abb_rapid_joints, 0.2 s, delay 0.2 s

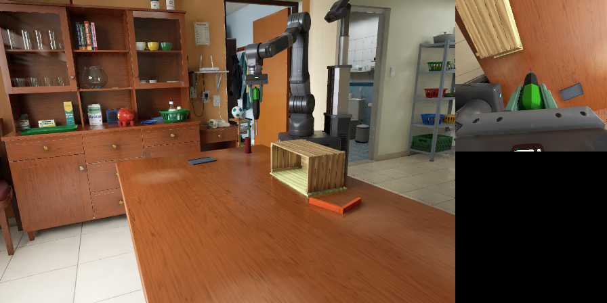R joints -47 15 92 1 73 -47, 371 244 1112, -1 1 -100, 100 7 -1, 35. Torso joints 483. Base. Camera 626 1699 1210, -7 -97 -23, -100 8 -3
MoveAbsJ [-47.1,14.9,92.5,0.9,72.9,-47.1], vmax, fine, tool0;
g_MoveTo 35.3;
Set_torso [483.5];
Set_base [0.0,0.0,0.0];

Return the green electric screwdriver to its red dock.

MoveAbsJ [-33.9,13.1,95.9,0.0,71.3,-50.6], vmax, fine, tool0;
g_MoveTo 0.0;
Set_base [-0.1,0.1,0.0];
